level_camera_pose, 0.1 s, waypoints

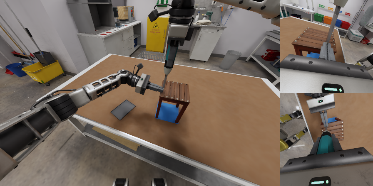R 118 162 349, 0 100 1, 27 -1 96, 34. L 107 318 354, 94 17 -29, -29 0 -96, 2. Base. Head 0 44. Camera 529, 0 70 72, 100 0 0
R529541337500600501527499596034 L527579339594517471471500404002 B500500500 E500500

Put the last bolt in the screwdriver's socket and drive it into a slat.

R529542337499600501527499596001 L527580339594518472472499404000 E499497
